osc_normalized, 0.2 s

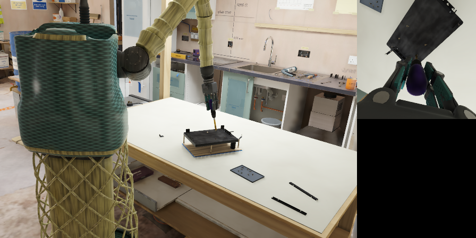R 483 -616 228, -11 -22 -97, 62 75 -24, 32. Base. Camera -1364 -474 800, 94 3 -34, 5 -100 4

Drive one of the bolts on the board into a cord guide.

[0.000, 0.008, -0.009, 0.000, 0.000, 0.000, 0.99, 0.000, 0.000, 0.000]
